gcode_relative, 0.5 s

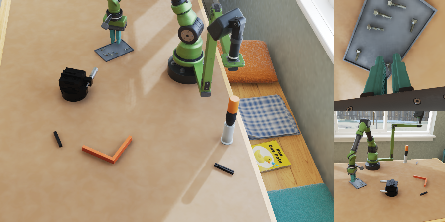R 293 -203 35, -1 -1 -100, 94 -35 -1, 14. Camera 364 1585 1354, -13 -70 -70, -99 14 4

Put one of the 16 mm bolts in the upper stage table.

G91 G1 X-0.9 Y0.7 Z-4.6
